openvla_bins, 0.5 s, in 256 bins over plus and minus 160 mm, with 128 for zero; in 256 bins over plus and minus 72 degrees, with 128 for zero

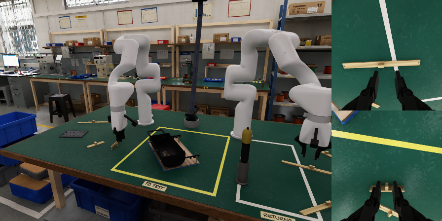R -249 140 1111, 2 95 31, -24 30 -92, 24. L 628 182 876, 2 95 31, -81 -17 56, 34. Camera 530, -2 -95 -30

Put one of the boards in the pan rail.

128 128 128 128 128 128 70 138 135 128 128 125 128 99
